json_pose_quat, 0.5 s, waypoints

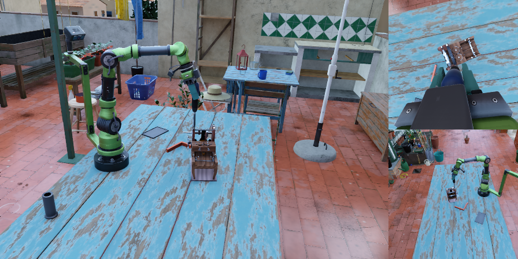R 352 -217 369, 26 -27 -93, -71 -71 1, 39. Camera -461 -1364 811, 53 75 -40, 83 -56 4
{"arm": {"position": [0.352, -0.217, 0.369], "rotation": [0.077, 0.907, -0.374, 0.177], "gripper": 0.039}}

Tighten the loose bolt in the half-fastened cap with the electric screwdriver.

{"arm": {"position": [0.351, -0.217, 0.365], "rotation": [0.078, 0.907, -0.374, 0.175], "gripper": 0.000}}
